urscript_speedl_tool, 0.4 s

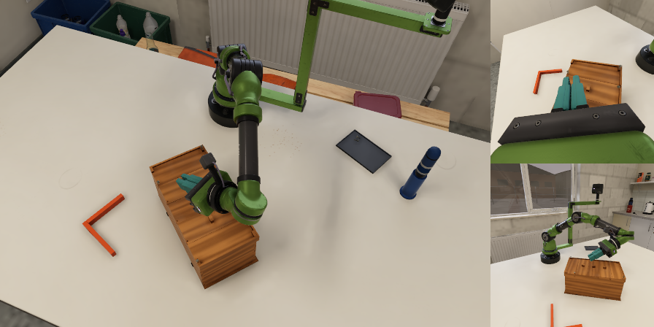R -134 789 504, -67 48 56, 62 -4 78, 6. Camera 1014, 1 82 58, 100 -1 0

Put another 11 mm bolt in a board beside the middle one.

speedl(in_tool([-0.019, -0.149, 0.088, 0.01, 0.28, 0.08]), a=5)
rq_move(255)
